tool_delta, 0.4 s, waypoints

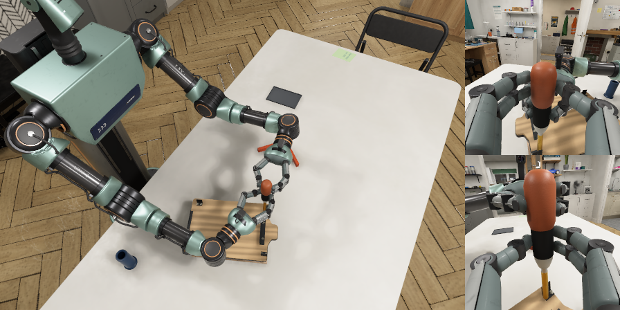R 56 884 433, 66 -1 75, 75 1 -66, 22, tips 0 -20 145, 12 20 146, -12 20 147. L 64 835 444, -37 4 -93, -93 0 37, 27, tips 0 23 145, 12 -21 146, -12 -21 146. Base. Camera 1088, -4 83 56, 100 5 0

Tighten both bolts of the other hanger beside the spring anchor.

R502499500500501500485t500531484i500472487m500472487 L502501500500500500485t500468484i500525490m500526489 B500499500
